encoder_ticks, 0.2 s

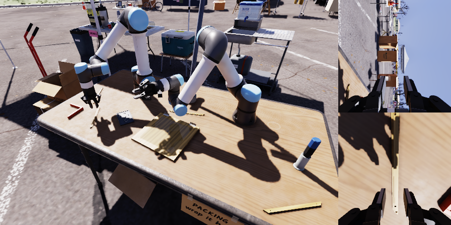R joints -34 2 131 133 90 -67, 469 -535 80, 1 1 -100, 54 -84 0, 30. L joints 50 36 113 238 110 -90, 459 -135 270, 87 -50 -1, 1 0 100, 30. Camera 1122 430 773, -70 -39 -60, -47 88 -3
1659,2071,3538,3556,3069,1285,30,2616,2459,3329,4757,3299,1027,30

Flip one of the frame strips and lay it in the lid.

1660,2089,3546,3586,3073,1280,30,2612,2466,3318,4757,3292,1023,30
